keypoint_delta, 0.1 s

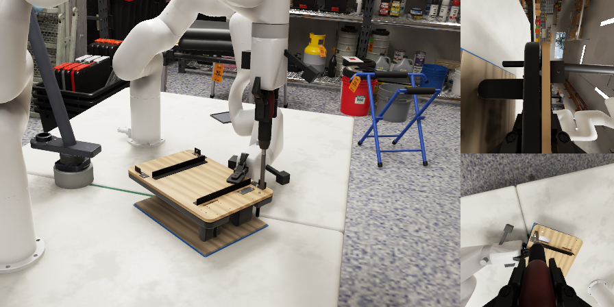R 95 325 985, 3 100 -8, -46 -6 -89, 34. L 42 528 1014, -38 2 -92, -2 -100 -2, 24. Camera 610, 2 40 91, 100 -5 0

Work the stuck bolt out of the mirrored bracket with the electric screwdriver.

R499502499484498473514502531 L496502499500532499500484500
